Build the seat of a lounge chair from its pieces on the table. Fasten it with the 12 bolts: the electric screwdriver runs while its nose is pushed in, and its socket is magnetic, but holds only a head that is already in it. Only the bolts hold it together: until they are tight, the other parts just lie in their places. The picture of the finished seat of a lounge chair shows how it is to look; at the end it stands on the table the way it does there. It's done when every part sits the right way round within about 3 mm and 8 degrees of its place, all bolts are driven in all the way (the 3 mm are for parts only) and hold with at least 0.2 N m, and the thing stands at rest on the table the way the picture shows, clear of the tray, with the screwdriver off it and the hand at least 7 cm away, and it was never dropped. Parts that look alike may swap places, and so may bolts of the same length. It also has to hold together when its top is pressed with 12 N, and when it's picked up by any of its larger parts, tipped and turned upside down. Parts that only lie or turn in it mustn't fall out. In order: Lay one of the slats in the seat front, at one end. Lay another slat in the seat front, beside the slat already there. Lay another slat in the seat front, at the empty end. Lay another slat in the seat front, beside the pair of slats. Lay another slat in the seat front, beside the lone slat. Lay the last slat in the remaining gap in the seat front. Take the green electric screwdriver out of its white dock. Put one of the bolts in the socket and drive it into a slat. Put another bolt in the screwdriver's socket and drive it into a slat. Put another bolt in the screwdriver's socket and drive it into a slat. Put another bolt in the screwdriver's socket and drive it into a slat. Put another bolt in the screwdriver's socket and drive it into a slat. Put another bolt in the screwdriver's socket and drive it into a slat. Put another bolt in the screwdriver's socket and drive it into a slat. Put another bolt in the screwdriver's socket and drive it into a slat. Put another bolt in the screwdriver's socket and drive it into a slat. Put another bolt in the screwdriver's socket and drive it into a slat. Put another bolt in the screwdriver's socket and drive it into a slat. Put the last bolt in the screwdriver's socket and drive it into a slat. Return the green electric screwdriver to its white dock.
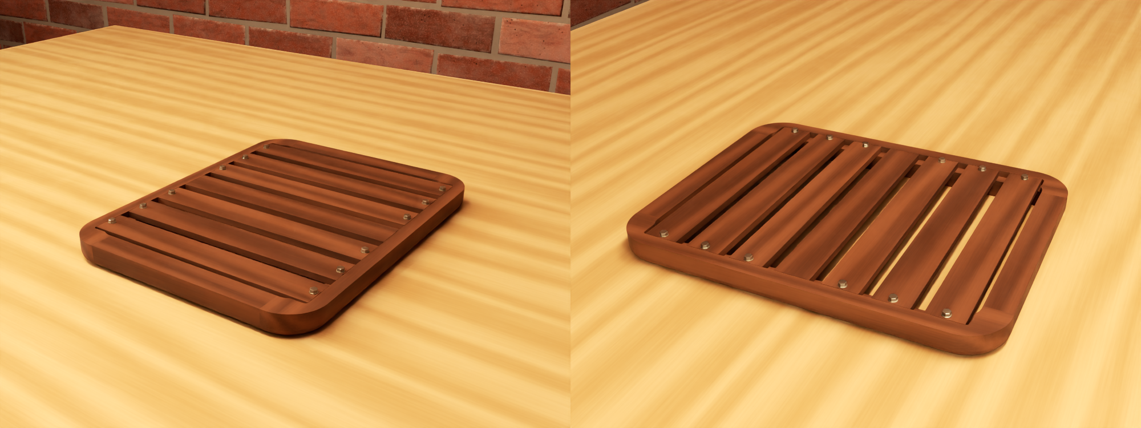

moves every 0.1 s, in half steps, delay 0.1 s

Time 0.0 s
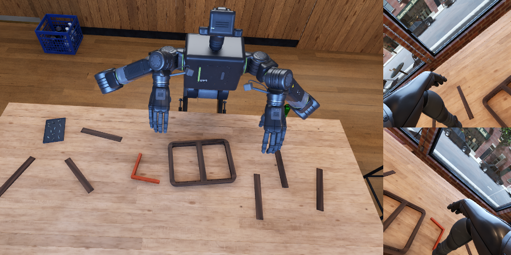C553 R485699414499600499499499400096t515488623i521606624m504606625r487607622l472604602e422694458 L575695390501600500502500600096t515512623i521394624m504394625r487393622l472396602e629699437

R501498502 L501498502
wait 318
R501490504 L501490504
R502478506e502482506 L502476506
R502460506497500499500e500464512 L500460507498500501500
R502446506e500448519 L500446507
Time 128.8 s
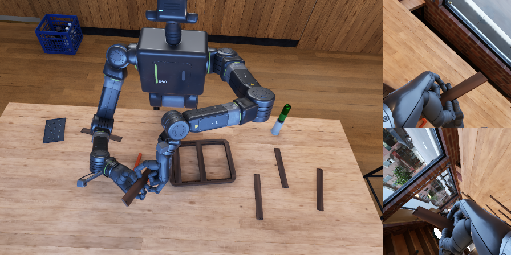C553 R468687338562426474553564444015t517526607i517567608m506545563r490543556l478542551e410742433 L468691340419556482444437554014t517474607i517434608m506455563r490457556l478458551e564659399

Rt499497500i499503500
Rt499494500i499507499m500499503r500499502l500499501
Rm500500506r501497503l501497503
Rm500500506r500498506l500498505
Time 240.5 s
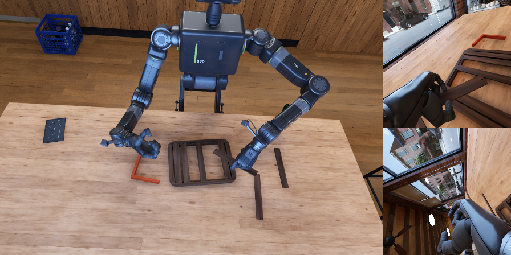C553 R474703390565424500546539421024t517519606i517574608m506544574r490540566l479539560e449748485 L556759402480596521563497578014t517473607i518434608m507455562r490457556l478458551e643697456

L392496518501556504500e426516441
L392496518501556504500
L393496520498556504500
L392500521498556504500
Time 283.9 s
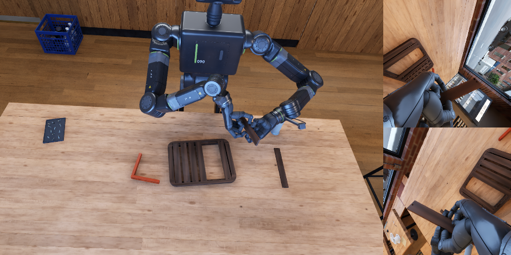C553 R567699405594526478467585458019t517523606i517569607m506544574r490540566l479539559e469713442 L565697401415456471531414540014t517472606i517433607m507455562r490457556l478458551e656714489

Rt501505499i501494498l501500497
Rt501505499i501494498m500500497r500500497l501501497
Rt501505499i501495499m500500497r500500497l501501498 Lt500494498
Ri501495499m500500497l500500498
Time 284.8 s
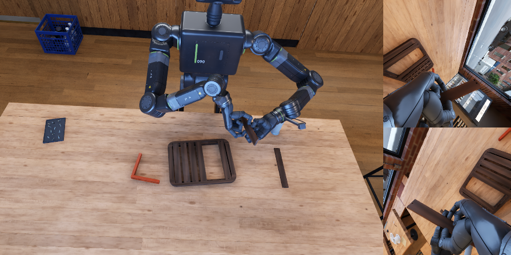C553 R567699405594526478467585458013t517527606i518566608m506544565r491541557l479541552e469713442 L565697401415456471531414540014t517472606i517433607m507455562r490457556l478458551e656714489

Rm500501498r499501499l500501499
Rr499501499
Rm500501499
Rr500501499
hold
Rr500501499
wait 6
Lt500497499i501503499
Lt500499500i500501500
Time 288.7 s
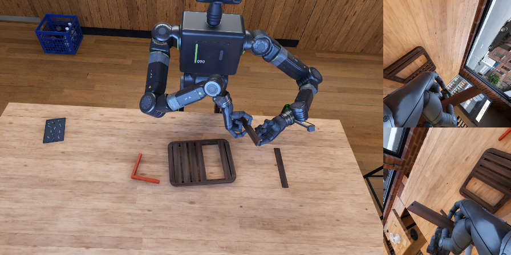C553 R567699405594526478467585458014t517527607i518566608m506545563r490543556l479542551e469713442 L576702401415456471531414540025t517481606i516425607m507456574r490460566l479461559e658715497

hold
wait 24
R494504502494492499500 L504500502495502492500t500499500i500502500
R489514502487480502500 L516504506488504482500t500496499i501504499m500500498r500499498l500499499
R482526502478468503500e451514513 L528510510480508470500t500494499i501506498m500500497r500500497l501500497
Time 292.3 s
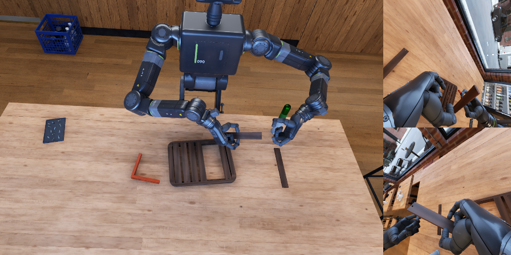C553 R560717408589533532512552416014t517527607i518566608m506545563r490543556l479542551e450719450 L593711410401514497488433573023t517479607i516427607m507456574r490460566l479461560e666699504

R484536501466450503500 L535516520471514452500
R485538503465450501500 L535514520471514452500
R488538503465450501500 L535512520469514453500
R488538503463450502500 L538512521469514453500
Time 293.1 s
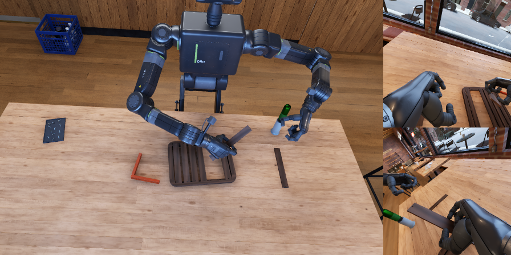C553 R553734410553558562567516427014t517527607i518566608m506545563r490543556l479542551e455720449 L609720418429570495475481595023t517479607i516427607m507456574r490460566l479461560e666701516

R484534505463450502500 L537516524471514452500
R486536504466450503500 L537518524469514453500
R486536504464450504500 L536518522469514453500
R487538506466450503500 L533518521472514454500e477530549
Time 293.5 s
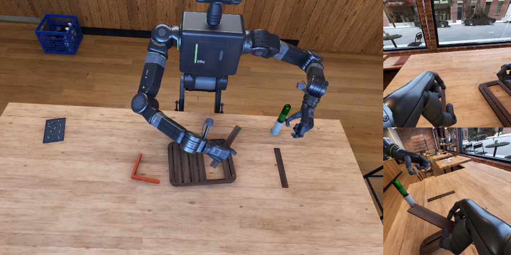C553 R549742411531574560587503452014t517527607i518566608m506545563r490543556l479542551e461719446 L618726422453587484483509598023t517479607i516427607m507456574r490460566l479461560e662709525

R487540509466450503500 L533518521471514452500
R485540510466450503500 L530516521474512457500
R483542511464450504500 L524514518478508467500
R484546508465450501500 L515506512487506480500
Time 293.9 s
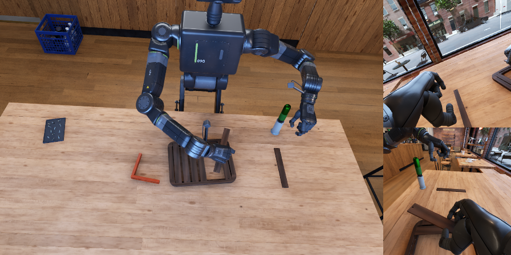C553 R546750412512585551598498480014t517527607i518566608m506545563r490543556l479542551e465717445 L625730425476593472495528596023t517479607i516427607m507456574r490460566l479461560e658714532

R486556507466450503500e517498493
R489556505473460503500
R492546503484478501500
R496528501
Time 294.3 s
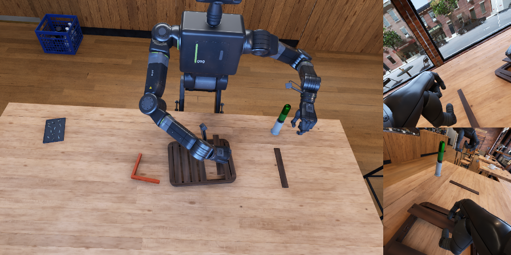C553 R543762412497594533599499511014t517527607i518566608m506545563r490543556l479542551e468718444 L627730426481593468499532595023t517479607i516427607m507456574r490460566l479461560e656716536

R497516502
R498508504500500500500
R499506503
R498504501 L498498501
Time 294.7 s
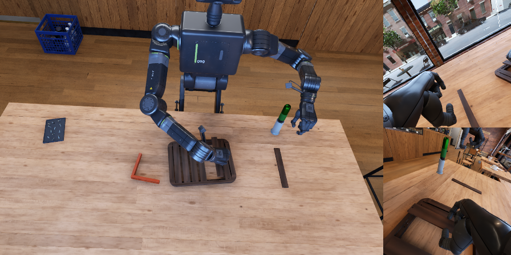C553 R542765413497594533599499511014t517527607i518566608m506545563r490543556l479542551e469719445 L627730426480593469499532595023t517479607i516427607m507456574r490460566l479461560e656716535

hold
hold
R498498501
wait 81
R498500501
R500518500500498500500
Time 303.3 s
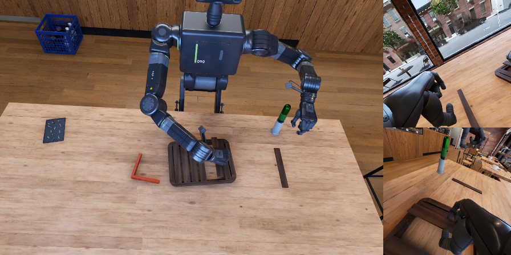C553 R542765413497594533599499511014t517527607i518566608m506545563r490543556l479542551e469719445 L627730426480593469499532595023t517479607i516427607m507456574r490460566l479461560e656716536

R502536499502496499500
R502538499502496499500
R500526500
R498512501
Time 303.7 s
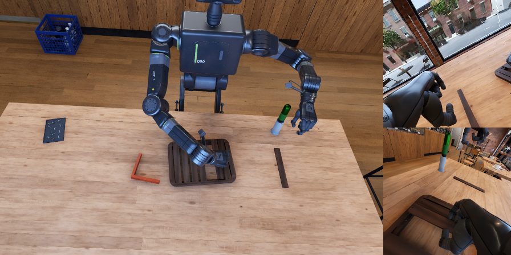C553 R543771412497594534599498513014t517527607i518566608m506545563r490543556l479542551e472721446 L627730426480593469499532595023t517479607i516427607m507456574r490460566l479461560e656716536

R497506499
R497502499
Rt500504498i501494498
Rt500502499i500498499
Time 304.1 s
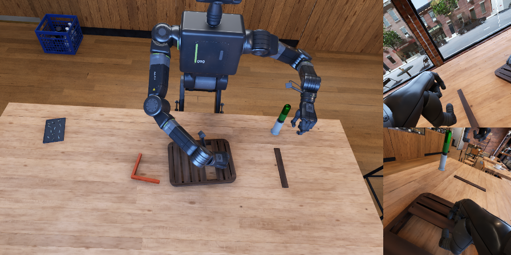C553 R543773412497594533599498513014t517527607i518566608m506545563r490543556l479542551e472721446 L627730426480593469499532595023t517479607i516427607m507456574r490460566l479461560e656716536

Rt500499500i500501500
R500500500
R503500501i500501500
Rt500499500
Ri500501500m500499502r500499502l500499502
R496498501m500499503l500499502
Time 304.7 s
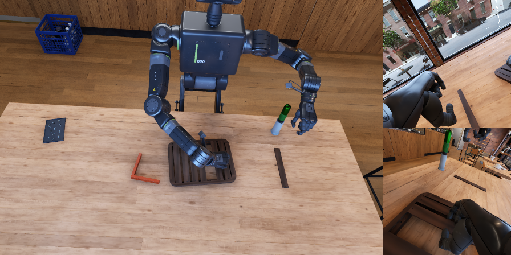C553 R543773412497594533599499513015t517526607i518566607m506545563r490543556l479542551e473721446 L627730426480593469499532595023t517479607i516427607m507456574r490460566l479461560e656716536

R492498498t500501500r500499502
R490498499i499502501
Rt500498500i499503500m500500503r500499503l500499502
R498498501t499496500i499504500m500500506r500499505l501499504
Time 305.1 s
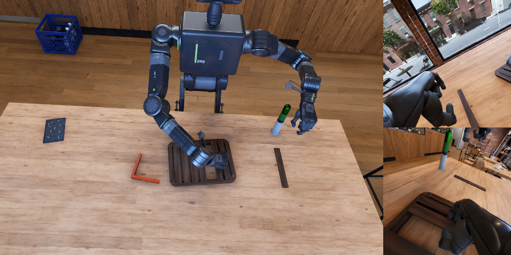C553 R542773412497594533599498513015t517526607i518568608m506544565r490541558l478541553e472721446 L627730426480593469499532595023t517479607i516427607m507456574r490460566l479461560e656716536

R504500502m500500506r500499506l500499504
R506496501t500498500m500500505l500499504
R503490501r500500503
R500480500i499503501m500500502
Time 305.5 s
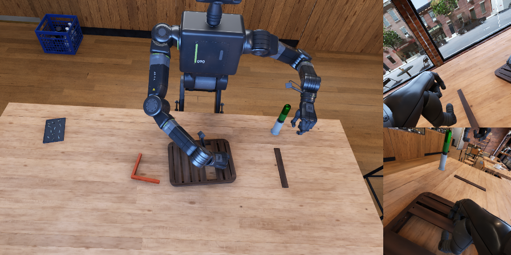C553 R543773412497594533599498513020t517522607i517571608m506544573r490540565l478539559e472721446 L627730426480593469499532595023t517479607i516427607m507456574r490460566l479461560e656716536

R497472499i500501500
R497462499
R498454501
R498440501e485476488
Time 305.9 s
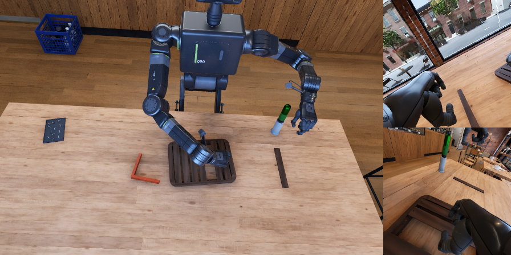C553 R543767412497594533599499513021t517522607i517572608m506544574r490540566l479539559e470719445 L627730426480593469499532595023t517479607i516427607m507456574r490460566l479461560e656716536

R498432501
R497438499
R498454501
R498474501
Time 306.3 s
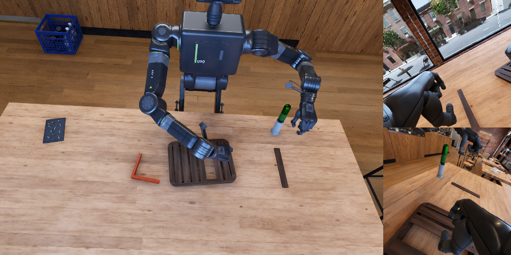C553 R543755412497594533599499513021t517522607i517572608m506544574r490540566l479539559e468714443 L627730426480593469499532595023t517479607i516427607m507456574r490460566l479461560e656716536

hold
hold
hold
hold
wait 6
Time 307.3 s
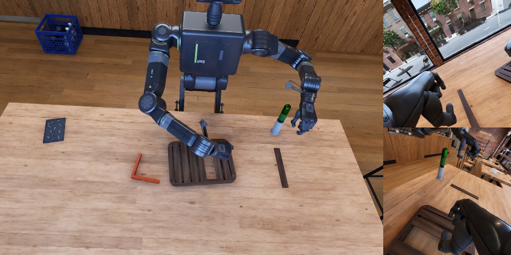C553 R543753412497594533599498513021t517522607i517572608m506544574r490540566l479539559e468714443 L627730426480593469499532595023t517479607i516427607m507456574r490460566l479461560e656716536

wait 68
R499498503t500498500i500501500
R505504516493506500500
R513512534484512498500
R519518547480518499500
R521520551480520499500
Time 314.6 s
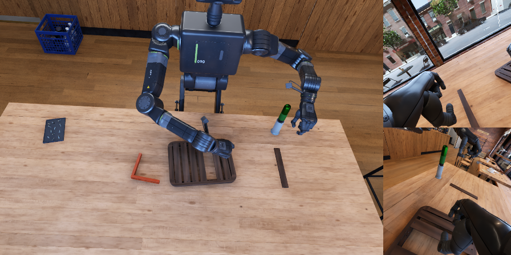C553 R545755417499597525600499507024t517520607i517573608m506544574r490540566l479539559e462718446 L627730426480593469499532595023t517479607i516427607m507456574r490460566l479461560e656716536

R515512538486514497500
hold
R499500503
R499500498500500500500
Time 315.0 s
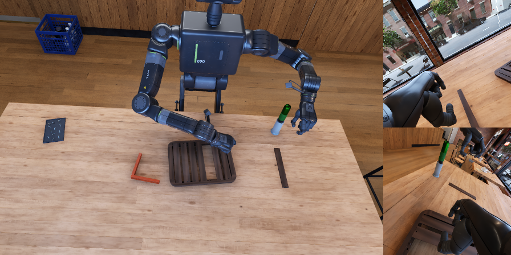C553 R548757422502598519600498500024t517520607i517573608m506544574r490540566l479539559e459721448 L627730426480593469499532595023t517479607i516427607m507456574r490460566l479461560e656716536

hold
hold
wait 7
B500502500
B502509500
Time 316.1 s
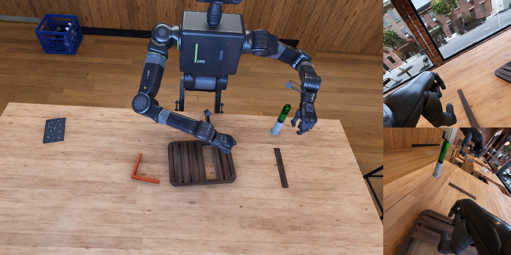C553 R548757422502598519600498500024t517520607i517573608m506544574r490540566l479539559e459721448 L627730426480593469499532595023t517479607i516427607m507456574r490460566l479461560e656716536

B503518500
B505528500
B507537500
B508545500
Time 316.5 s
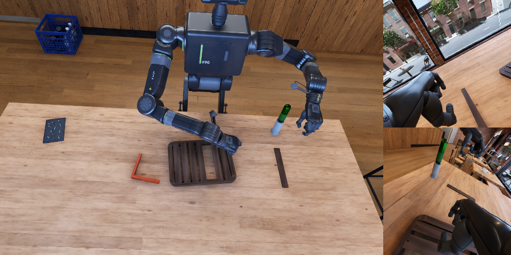C553 R558757420502598519600498500024t517520607i517573608m506544574r490540566l479539559e471721446 L637730424481593468499532595023t517479607i516427607m507456574r490460566l479461560e667716533

B509550500
B510554500
B510557500
B510559499
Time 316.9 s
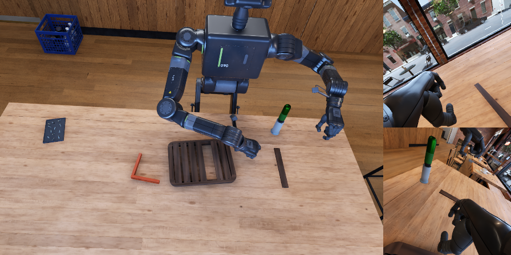C553 R582757415501598519600498500024t517520607i517573608m506544574r490540566l479539559e493721441 L661730419480593469499532595023t517479607i516427607m507456574r490460566l479461560e690716529

B511559499
B510556500
B509553500
B508547500
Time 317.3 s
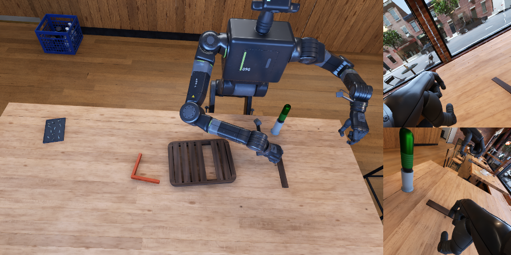C553 R604758411501598519600499500024t517520607i517573608m506544574r490540566l479539559e512721437 L683731414480593469499532595023t517479607i516427607m507456574r490460566l479461560e709716525

B508541500
B506532500
B504524500
B503515500
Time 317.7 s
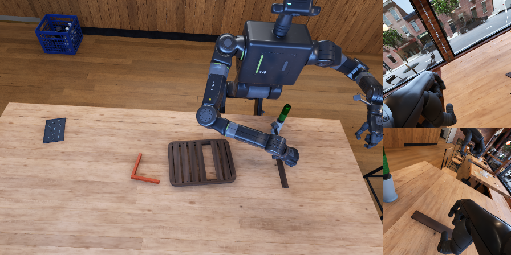C553 R621758407501598519600499500024t517520607i517573608m506544574r490540566l479539559e531721434 L700731411480593469499532595023t517479607i516427607m507456574r490460566l479461560e729716521

hold
hold
hold
hold
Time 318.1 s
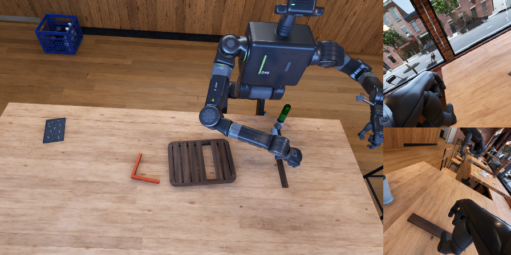C553 R621757407502598519600498500024t517520607i517573608m506544574r490540566l479539559e533721433 L700730411481593469499532595023t517479607i516427607m507456574r490460566l479461560e730716520

hold
hold
hold
hold
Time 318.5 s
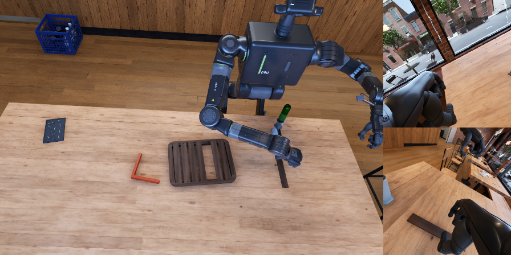C553 R622757407501598519600498500024t517520607i517573608m506544574r490540566l479539559e533721433 L701730411480593469499532595023t517479607i516427607m507456574r490460566l479461560e730716520

hold
hold
hold
hold
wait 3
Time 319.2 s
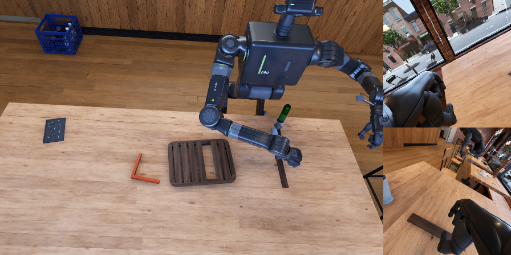C553 R622757407502598519600498500024t517520607i517573608m506544574r490540566l479539559e533721433 L701730411480593469499532595023t517479607i516427607m507456574r490460566l479461560e730716520

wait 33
R498506501
R500520500
R500538500
R499550498
R499556498500498500500
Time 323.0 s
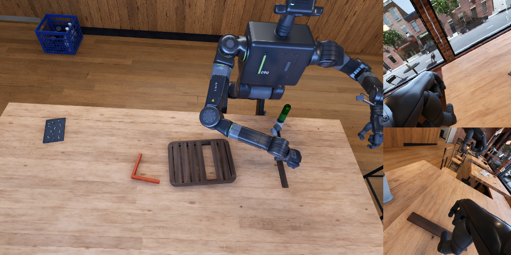C553 R622763407501598519600498500024t517520607i517573608m506544574r490540566l479539559e534723435 L701730411480593469499532595023t517479607i516427607m507456574r490460566l479461560e730716520

R503556501
R504550502
R503538501
R498528501
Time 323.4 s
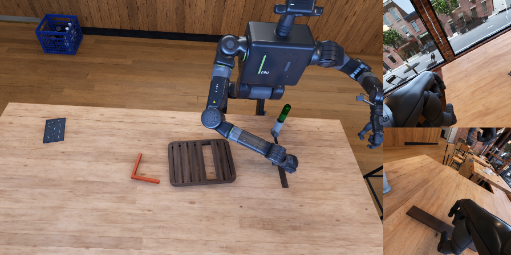C553 R623773407501598520600499501024t517520607i517573608m506544574r490540566l479539559e536727437 L701730411480593469499532595023t517479607i516427607m507456574r490460566l479461560e730716520

R498522501
R497518502
R497512502
R496508501
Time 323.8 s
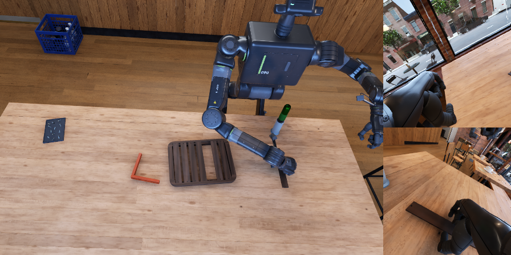C553 R623778407501598519600498501024t517520607i517573608m506544574r490540566l479539559e537729438 L701730411480593469499532595023t517479607i516427607m507456574r490460566l479461560e730716520

hold
hold
Rt499502500i500498500
hold
Rt499504499i500496499m500500498r500500499l500501499
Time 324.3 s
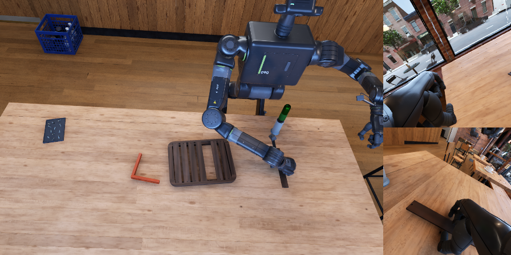C553 R622778407501598519600499501022t517521606i517572607m506544574r490540566l479539559e537729438 L701730411480593469499532595023t517479607i516427607m507456574r490460566l479461560e730716520

R498502501t500507499i501494498m500500497r500500497l501500497
Rt500507499m500500497l501501497
Ri501496499m500500497r500500497
Rt500503500m500500497r500500497l500500498
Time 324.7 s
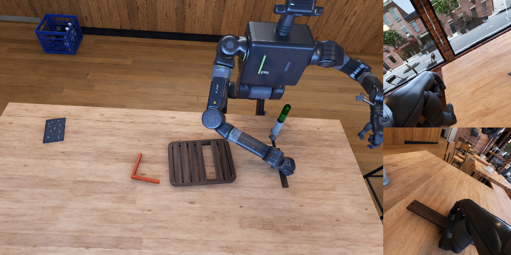C553 R622778407501598519600499501014t517526605i518567606m506544570r490540563l479540556e537729438 L701730411480593469499532595023t517479607i516427607m507456574r490460566l479461560e730716520

Rt500504500i500497500m500500497l500500498
Rt500505499i500496499m500500497r500500497l500500498
Rt501506499i501495499m500500497l500501498
Rm500500497r500501497l500501498
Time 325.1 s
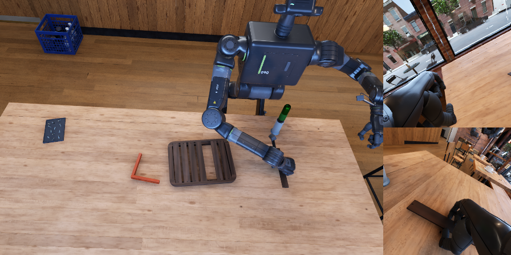C553 R622778407501598519600499501013t517527606i518567606m506544566r490540559l479540553e537729438 L701730411480593469499532595023t517479607i516427607m507456574r490460566l479461560e730716520

Rm500500497l500501498
Rr500501498
Rm500501498l500501499
Rr499501499
hold
Rr500501499
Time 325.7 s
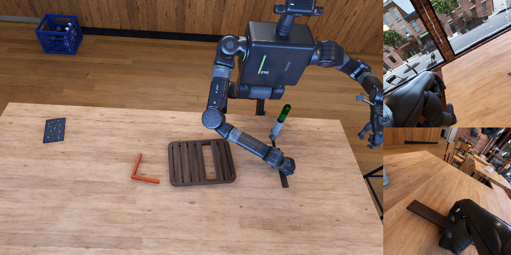C553 R622778407501598519600499501014t517527606i518567607m506545563r490543556l478542551e537729438 L701730411480593469499532595023t517479607i516427607m507456574r490460566l479461560e730716520

Rr500501499
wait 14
R500490500
R500466500
R496436501t500506498i500494498
R484412501
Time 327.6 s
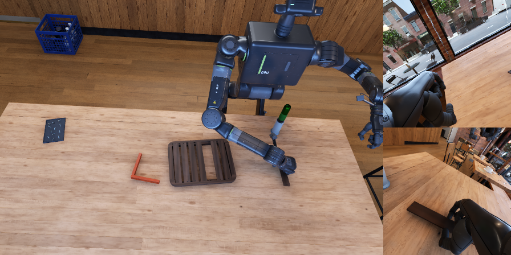C553 R622772407501598519600499501013t517527606i518566607m506545563r490543556l478542551e536727437 L701730411480593469499532595023t517479607i516427607m507456574r490460566l479461560e730716520

R459412503502498499500
R428434504e438470497
R402460504506496501500
R393480501506496501500
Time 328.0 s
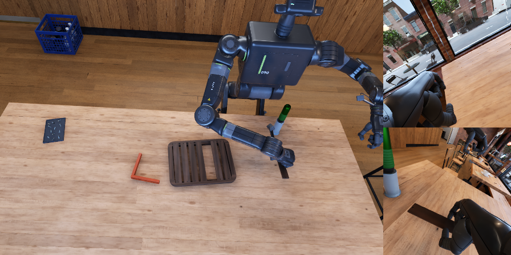C553 R610759408501598520600499503013t517527606i517566607m506545563r490543556l478542551e524721436 L701730411480593469499532595023t517479607i516427607m507456574r490460566l479461560e730716520

R395492500506496501500
R396500501504496499500
R393500505506496501500
R389496506506496501500
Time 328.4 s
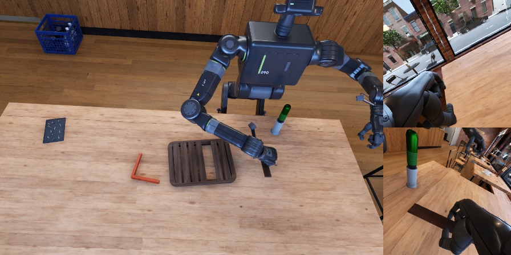C553 R590758409500597523600498505013t517527606i517566607m506545563r490543556l478542551e510720443 L701730411480593469499532595023t517479607i516427607m507456574r490460566l479461560e730716520

R386494505506496501500
R385498504504496499500t501507497
R388502504504496499500
R389502506506496501500e445476536
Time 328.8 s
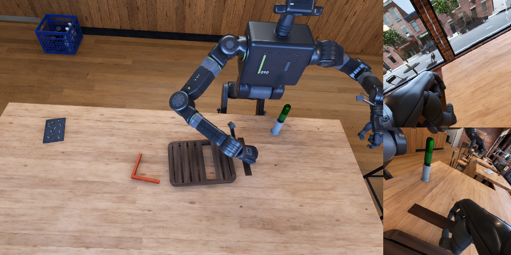C553 R567758410500597526600498507013t517527606i517566607m506545563r490543556l478542551e498717451 L701730411480593469499532595023t517479607i516427607m507456574r490460566l479461560e730716520

R390502507506496501500i501494498
R393502505506496501500
R395504504506496501500
R397510503t500506498
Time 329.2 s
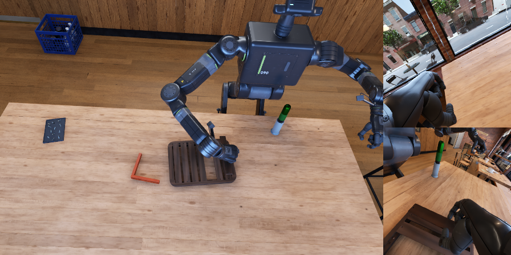C553 R549758411499596529600498510013t517528606i517567607m506545563r490543556l478542551e491713456 L701730411480593469499532595023t517479607i516427607m507456574r490460566l479461560e730716520

R413518502503498501500
R450528500503498501500
R480528499
R496520498
